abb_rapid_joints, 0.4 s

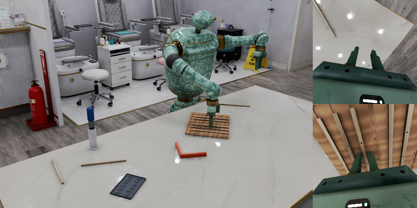R joints 108 41 -125 70 -95 74 144, 596 -351 30, 0 0 -100, -63 78 0, 20. L joints 106 59 -79 117 144 -128 -65, 452 267 229, 0 0 -100, -17 98 0, 36. Torso joints 239. Base. Camera 1692 -1598 816, -73 57 -38, 61 79 0
T_ROB_R: MoveAbsJ [107.8,41.4,-124.7,70.4,-94.6,73.5,144.0], vmax, fine, tool0;
T_ROB_R: g_MoveTo 20.1;
T_ROB_L: MoveAbsJ [106.2,58.5,-79.1,116.7,143.6,-127.6,-65.4], vmax, fine, tool0;
T_ROB_L: g_MoveTo 36.1;
Set_torso [239.1];
Set_base [0.0,0.0,0.0];

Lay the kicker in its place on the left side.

T_ROB_R: MoveAbsJ [114.3,44.5,-125.6,76.4,-95.9,78.2,143.8], vmax, fine, tool0;
T_ROB_L: MoveAbsJ [102.3,47.3,-83.3,120.5,133.3,-118.2,-47.4], vmax, fine, tool0;
T_ROB_L: g_MoveTo 37.8;
